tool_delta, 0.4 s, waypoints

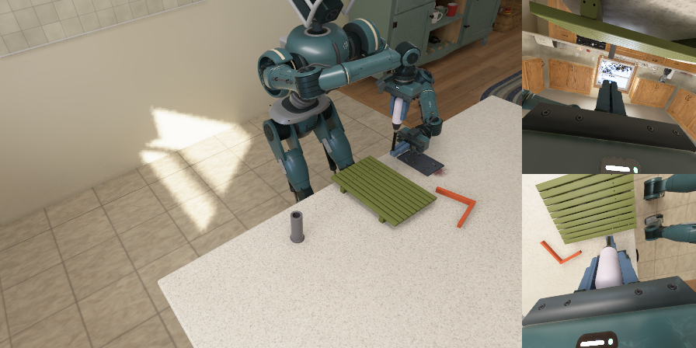R 398 732 1149, 1 100 0, -56 1 83, 33. L 408 899 1155, -82 11 -56, 56 0 -83, 2. Base. Camera 1010, -5 64 77, 100 9 0

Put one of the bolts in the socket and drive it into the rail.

R500500499500500500467 L494500499500500500499
